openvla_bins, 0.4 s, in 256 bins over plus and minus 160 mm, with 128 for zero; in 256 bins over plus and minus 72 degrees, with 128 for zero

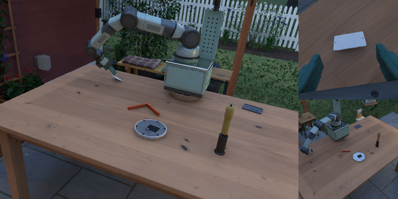R -267 -201 1761, 44 55 71, 62 39 -68, 94. Camera 696, 8 -90 -44

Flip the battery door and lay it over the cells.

132 146 142 128 128 128 254
